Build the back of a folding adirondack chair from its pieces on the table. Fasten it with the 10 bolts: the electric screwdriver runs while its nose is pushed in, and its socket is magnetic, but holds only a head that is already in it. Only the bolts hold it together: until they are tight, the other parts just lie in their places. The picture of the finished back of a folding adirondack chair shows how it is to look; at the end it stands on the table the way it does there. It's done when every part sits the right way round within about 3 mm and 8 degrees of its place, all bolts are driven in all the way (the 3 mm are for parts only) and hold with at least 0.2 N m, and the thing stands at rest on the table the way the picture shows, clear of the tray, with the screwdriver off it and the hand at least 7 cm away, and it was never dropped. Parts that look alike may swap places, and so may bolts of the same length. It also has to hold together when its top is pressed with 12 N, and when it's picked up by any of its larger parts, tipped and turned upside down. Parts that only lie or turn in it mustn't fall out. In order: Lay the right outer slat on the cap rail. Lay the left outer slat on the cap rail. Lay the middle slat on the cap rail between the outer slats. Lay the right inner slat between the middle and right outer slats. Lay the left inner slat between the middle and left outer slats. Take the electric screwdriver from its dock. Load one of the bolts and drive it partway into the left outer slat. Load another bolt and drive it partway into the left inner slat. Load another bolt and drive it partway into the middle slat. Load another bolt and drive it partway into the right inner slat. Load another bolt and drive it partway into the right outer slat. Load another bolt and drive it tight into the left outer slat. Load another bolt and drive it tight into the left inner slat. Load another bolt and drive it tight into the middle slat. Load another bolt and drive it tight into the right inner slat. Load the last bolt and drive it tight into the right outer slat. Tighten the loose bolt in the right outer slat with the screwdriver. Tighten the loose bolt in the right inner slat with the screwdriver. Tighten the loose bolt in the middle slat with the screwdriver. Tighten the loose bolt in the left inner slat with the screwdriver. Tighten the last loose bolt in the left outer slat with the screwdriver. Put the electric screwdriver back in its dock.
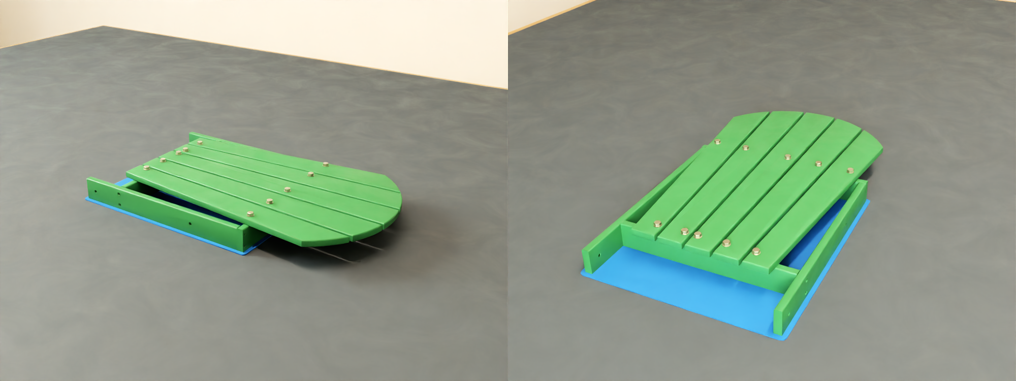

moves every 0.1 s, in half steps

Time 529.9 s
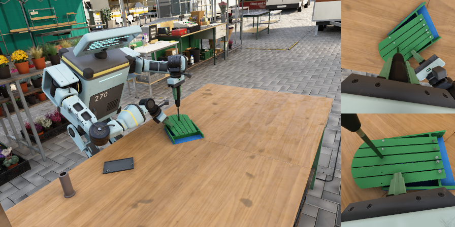C525 R485678579556579526542500409000e398648513 L497641595499600500442499419032e502615666

L501500496
L503500497
L503502500
L503502503
L502500504
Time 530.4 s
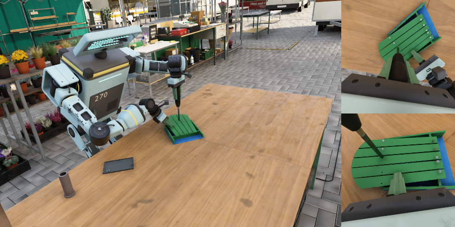C525 R485678579556579526542500409000e398648513 L497641595499600500442500419032e502615666

L500500503
L496500502
L496502499
L497502497
L500500497
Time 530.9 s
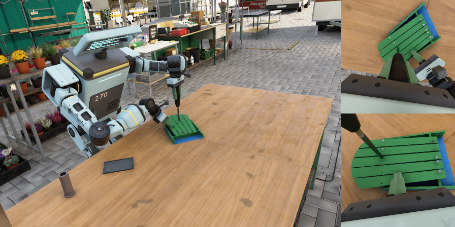C525 R485678579556579526542500409000e398648513 L496641595500600500442500419032e502615666

L501500496
L503500497
L504500498
L506502500
L506500503
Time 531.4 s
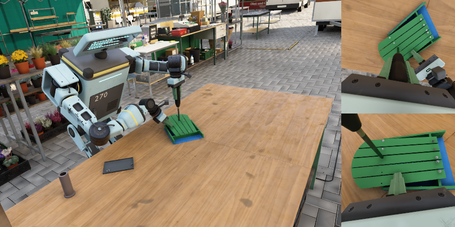C525 R485678579556579526542500409000e398648513 L497641594499600501442500419032e502615665

hold
hold
L501502501
hold
hold
hold
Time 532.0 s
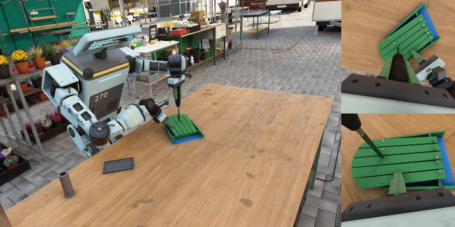C525 R485678579556579526542500409000e398648513 L497641595499600500442499419032e502615666

Le497516492
hold
hold
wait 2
L501502499
L499504499
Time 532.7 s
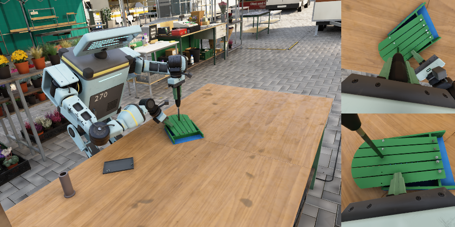C525 R485678579556579526542500409000e398648513 L497641595499600500442499419032e501617665

L499506499
L499506499
hold
L500506500
hold
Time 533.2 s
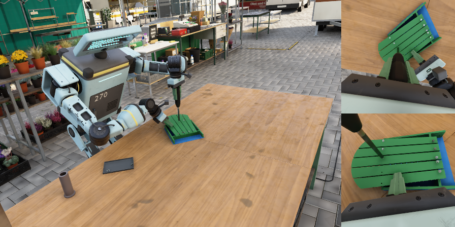C525 R485678579556579526542500409000e398648513 L497642595500600500442500419032e501617665

L501506499
L501506499
hold
L501506499
hold
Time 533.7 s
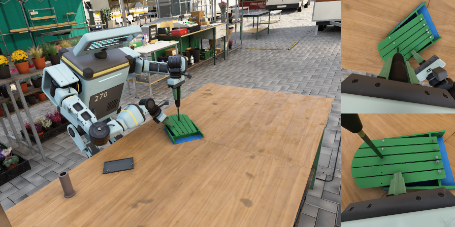C525 R485678579556579526542500409000e398648513 L497642595499600500442500419032e501617665

L501508499
hold
hold
hold
hold
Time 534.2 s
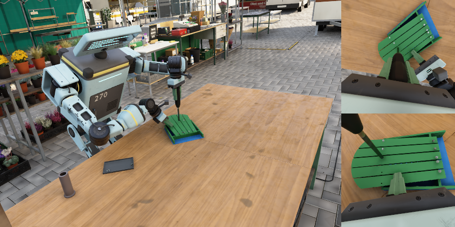C525 R485678579556579526542500409000e398648513 L497642595499600500442500419032e501617665

hold
hold
L501506499
hold
L501508499
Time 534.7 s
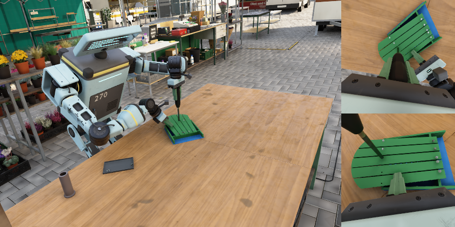C525 R485678579556579526542500409000e398648513 L497642595499600500442500419032e501617665

hold
hold
hold
hold
hold
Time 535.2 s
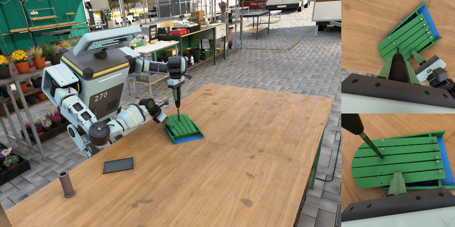C525 R485678579556579526542500409000e398648513 L497642595499600500442500419032e501618665

hold
hold
L501508499
hold
hold
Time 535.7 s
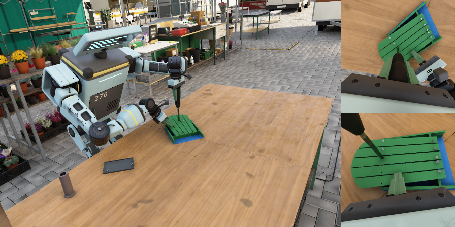C525 R485678579556579526542500409000e398648513 L497643595499600500442500419032e501618665

hold
hold
hold
hold
hold
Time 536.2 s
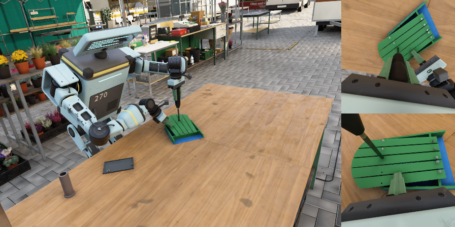C525 R485678579556579526542500409000e398648513 L497643594499600500442500419032e501618665

hold
L500508500
hold
L501506499
hold
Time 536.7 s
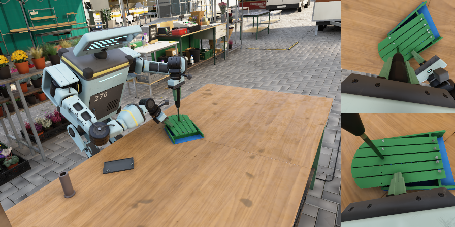C525 R485678579556579526542500409000e398648513 L497643595499600500442500419032e501618665

L501506499
hold
hold
hold
L501508499
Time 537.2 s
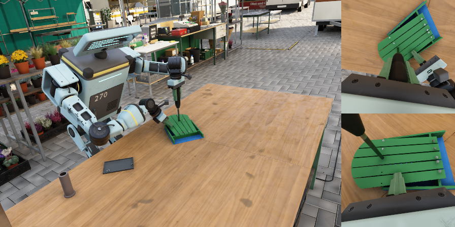C525 R485678579556579526542500409000e398648513 L497643595499600500442500418032e501618665

hold
hold
hold
hold
hold
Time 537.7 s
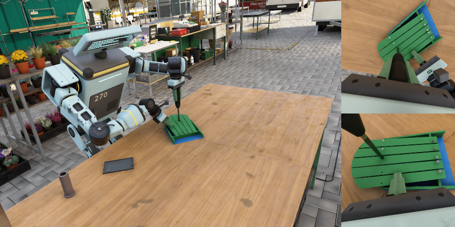C525 R485678579556579526542500409000e398648513 L497643595499600500442500419032e501618665

hold
hold
hold
hold
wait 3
Le494522495
